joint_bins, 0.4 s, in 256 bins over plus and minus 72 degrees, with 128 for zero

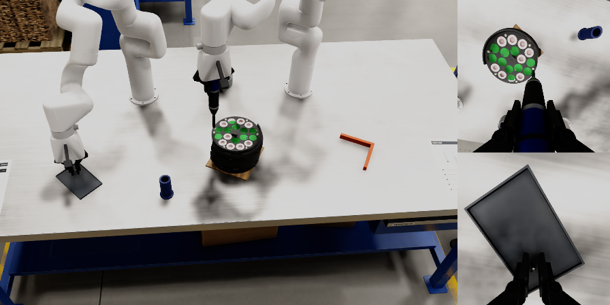R joints -18 16 -12 137 32 21 -69, 460 -558 31, 21 4 -98, 19 -98 0, 12. L joints 32 9 17 88 -2 83 64, 410 -54 342, 0 -1 -100, 26 -96 1, 34. Camera 1558 -116 1337, -65 7 -75, 8 100 2

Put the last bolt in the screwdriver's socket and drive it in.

129 127 126 128 125 130 131 35 128 128 128 128 128 128 128 0
